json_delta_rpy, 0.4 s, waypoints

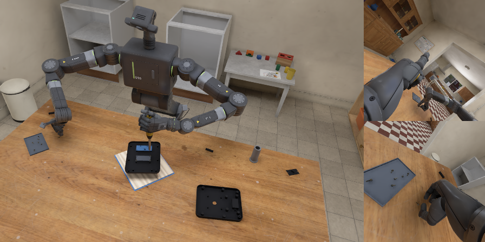R 400 -398 26, 0 0 -100, -48 -88 0, 4, tips 17 33 107, 18 60 108, 7 43 74, -10 40 66, -21 39 60. L 427 110 343, -24 -96 13, -96 21 -19, 0, tips 66 -95 80, 22 -40 76, 5 -38 75, -11 -38 75, -29 -45 74. Base. Camera 1317 509 1126, -75 -17 -65, -28 96 7

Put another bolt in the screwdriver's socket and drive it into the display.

{"right": {"position": {"x": 5.6, "y": -4.1, "z": -28.2}, "rotation": {"roll": 0.5, "pitch": 0.1, "yaw": -1.7}, "thumb": {"thumb_x": 0.0, "thumb_y": 0.1, "thumb_z": 0.0}, "index": {"index_x": -0.6, "index_y": 0.1, "index_z": -0.1}, "middle": {"middle_x": 0.0, "middle_y": 0.0, "middle_z": 0.1}, "ring": {"ring_x": 0.0, "ring_y": 0.0, "ring_z": -0.1}, "little": {"little_x": 0.2, "little_y": -0.1, "little_z": 0.0}}, "left": {"position": {"x": -0.1, "y": 0.0, "z": 0.4}, "rotation": {"roll": 0.2, "pitch": -0.1, "yaw": 0.0}, "thumb": {"thumb_x": -1.4, "thumb_y": -1.0, "thumb_z": 0.5}, "index": {"index_x": 0.8, "index_y": -0.8, "index_z": -4.4}, "middle": {"middle_x": 0.0, "middle_y": -0.8, "middle_z": -5.6}, "ring": {"ring_x": -0.1, "ring_y": -0.8, "ring_z": -4.6}, "little": {"little_x": -0.1, "little_y": 0.3, "little_z": -2.0}}, "base": {"forward": 0.1, "left": 0.2, "turn_left": 0.0}}
